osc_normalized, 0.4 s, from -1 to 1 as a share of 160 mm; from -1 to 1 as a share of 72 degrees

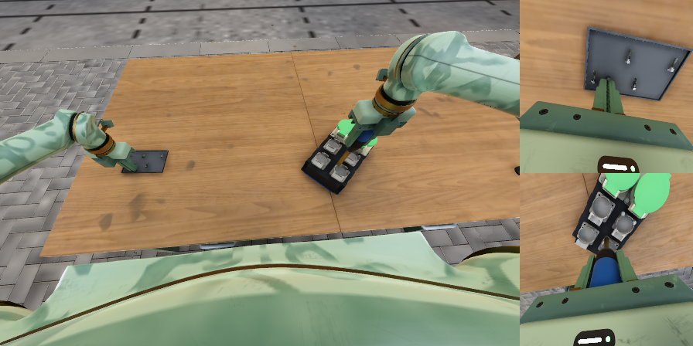R 406 -294 184, 2 1 -100, 0 -100 -1, 36. L 484 428 15, 0 0 -100, -12 -99 0, 3. Base. Camera 141 -5 561, 45 -4 -89, -9 -100 0

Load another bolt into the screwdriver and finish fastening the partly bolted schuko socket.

[0.009, 0.048, 0.228, 0.000, 0.000, 0.000, 0.52, 0.016, -0.120, 0.192, -0.052, -0.010, -0.051, 1.00, 0.000, 0.000, 0.000]
